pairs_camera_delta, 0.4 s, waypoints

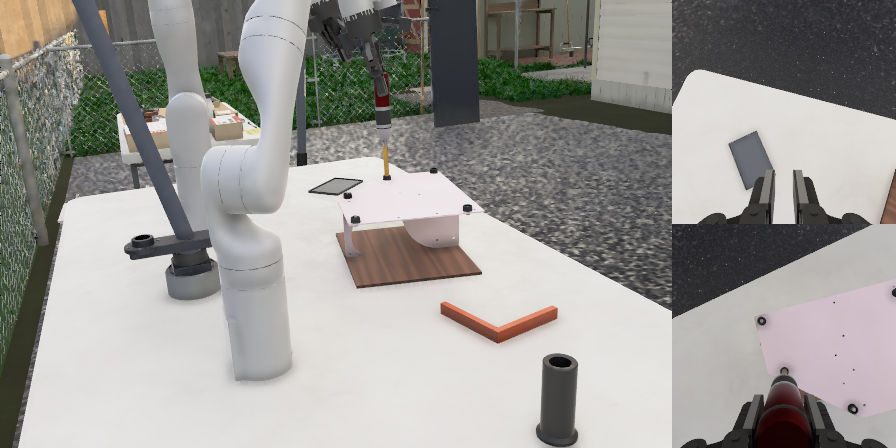R 94 -294 1393, 31 91 28, -13 33 -93, 32. L 19 -439 1697, 41 76 50, 56 23 -80, 14. Camera 510, -6 -95 -32

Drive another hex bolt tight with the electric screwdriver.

R: position x=-49 y=-2 z=-59 rotation rx=-0.7 ry=-8.1 rz=-2.3 grip=-10 | L: position x=+0 y=+0 z=+0
